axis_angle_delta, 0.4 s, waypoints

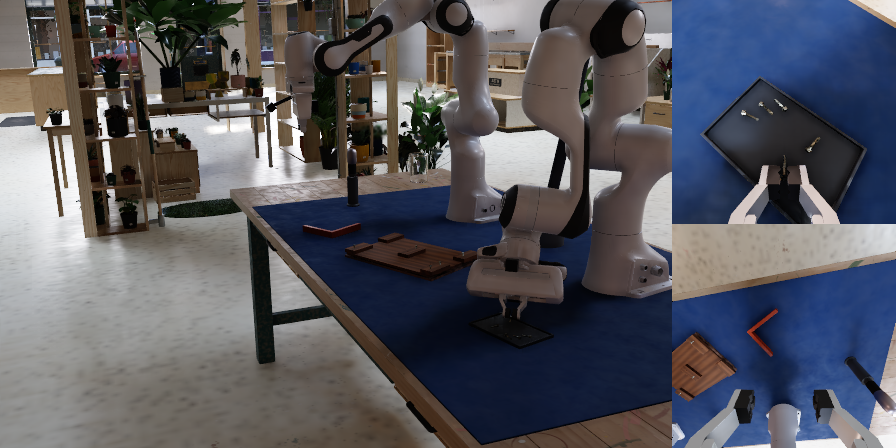R 591 -454 330, 0 0 -100, -17 -99 0, 50. L 407 469 29, 44 54 -72, 77 -63 0, 6. Camera 1181 1678 610, -30 -92 -26, -95 32 -3

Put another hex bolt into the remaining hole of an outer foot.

right position: 0.0 0.0 0.0
left position: 0.1 0.1 1.2; rotation: -0.82 0.35 0.45 0.1; gripper: 0.0
